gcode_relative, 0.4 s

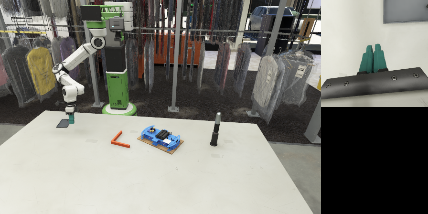R 770 -91 61, 12 -6 -99, -96 -26 -10, 6. Base. Camera 1905 609 810, -88 -6 -46, -8 100 2

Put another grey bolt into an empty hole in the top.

G91 G1 X13.2 Y85.0 Z3.1 A7.2 B3.6 C-31.0 S0.2
